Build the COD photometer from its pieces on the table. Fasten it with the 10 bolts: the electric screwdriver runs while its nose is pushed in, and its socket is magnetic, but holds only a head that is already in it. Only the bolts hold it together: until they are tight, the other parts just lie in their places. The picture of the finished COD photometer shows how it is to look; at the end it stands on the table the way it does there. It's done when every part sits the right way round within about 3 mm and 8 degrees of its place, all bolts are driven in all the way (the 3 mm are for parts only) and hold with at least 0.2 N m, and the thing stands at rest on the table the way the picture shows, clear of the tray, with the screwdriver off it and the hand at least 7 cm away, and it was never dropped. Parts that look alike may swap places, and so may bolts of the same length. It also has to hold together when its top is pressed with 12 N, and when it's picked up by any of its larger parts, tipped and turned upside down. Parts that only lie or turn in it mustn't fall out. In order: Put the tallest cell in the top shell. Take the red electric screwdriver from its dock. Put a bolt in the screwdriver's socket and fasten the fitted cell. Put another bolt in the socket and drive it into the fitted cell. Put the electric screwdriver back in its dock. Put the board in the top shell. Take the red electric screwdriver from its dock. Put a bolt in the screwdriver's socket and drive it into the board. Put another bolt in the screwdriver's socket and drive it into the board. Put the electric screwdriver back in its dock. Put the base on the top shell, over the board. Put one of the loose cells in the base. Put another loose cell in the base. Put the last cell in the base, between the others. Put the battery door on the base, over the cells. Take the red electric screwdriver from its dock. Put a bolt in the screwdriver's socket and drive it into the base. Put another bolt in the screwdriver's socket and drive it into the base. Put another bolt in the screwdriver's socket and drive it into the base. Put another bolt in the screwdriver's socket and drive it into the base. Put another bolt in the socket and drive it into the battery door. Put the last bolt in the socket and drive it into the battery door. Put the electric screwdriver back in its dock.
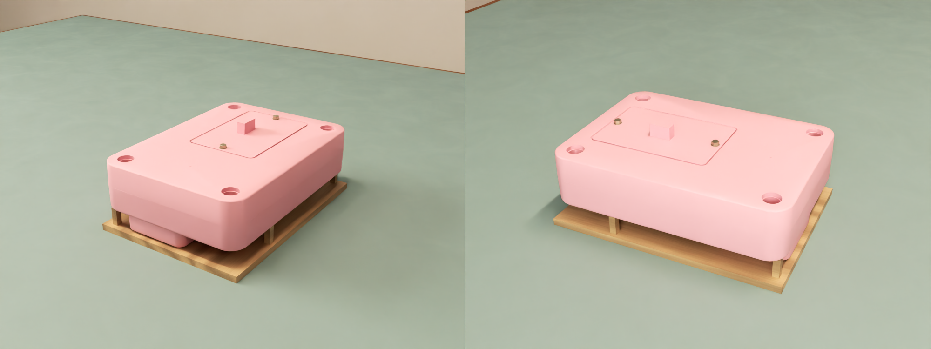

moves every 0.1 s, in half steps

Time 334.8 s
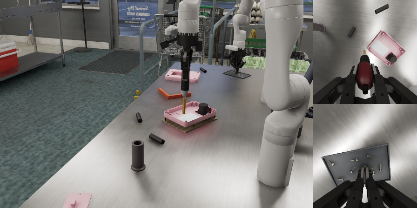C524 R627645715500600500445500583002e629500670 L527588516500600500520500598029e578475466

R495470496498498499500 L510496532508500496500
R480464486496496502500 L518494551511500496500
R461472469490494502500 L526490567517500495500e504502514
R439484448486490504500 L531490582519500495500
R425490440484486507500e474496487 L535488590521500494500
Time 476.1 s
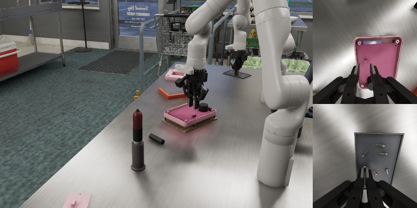C524 R626645705501600500569499572002e615498664 L538626535500600500439500579025e577488498

L465446448498528499505
L457438439500536500500
L454438432498540499506
L449440426498542499500e477472420
L451442427500542500505e472476413
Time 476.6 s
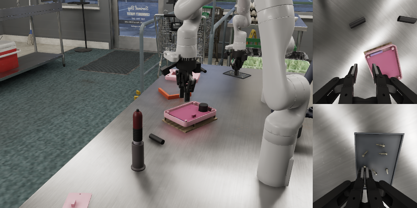C524 R626645705501600500569500572002e615498664 L526609516500600500471500596041e573480480

L448446424500542500500e473480416
L448450424500542500506e478486423
L448458427498540499500e480490435
L452462433498540499500e484494443
L453466434498538499506e486496450
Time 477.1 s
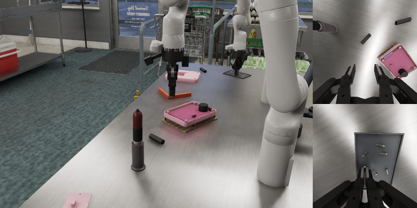C524 R626645705501600500569500572002e615498664 L513597497500600499508501600051e567476460

L454470432500538500500e486498453
L454474432500538500504e485498455
L453478434500538500500e483500458
L454482432500538500500e479504460
L453486431500538500500e476506457
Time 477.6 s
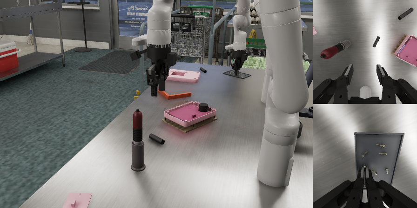C524 R626645705501600500569500572002e615498664 L501591480500600499543501591056e563476449

L453490428500538500500e472508455
L453492428500538500500e469510452
L451498430498538499500
L452502435500538500500
L463508447500530500500
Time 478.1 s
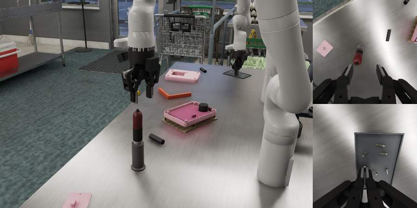C524 R626645705501600500569499572002e615498664 L488590462500600500571500571056e556478438

L475506464500518500500
L490504484500510500500
L495502493
L500500500
hold
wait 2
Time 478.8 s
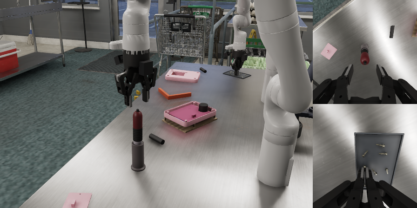C524 R626645705501600500569499572002e615498664 L486590458500600500575500566056e554479436

hold
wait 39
L500506500
L500522500
L500540500499500502500
L501554498
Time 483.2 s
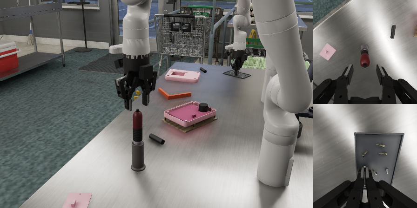C524 R626645705501600500569499572002e615498664 L486595458500600499575501566056e552480436

L501556498e478510492
L501548498
L500532500500500503500
L499524502
L502524501
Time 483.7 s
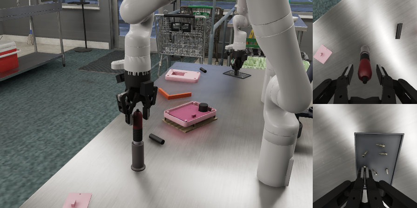C524 R626645705501600500569499572002e615498664 L486606458498600499575502566056e547482435

L500522500
L500516500
hold
hold
hold
L498500499500500500460
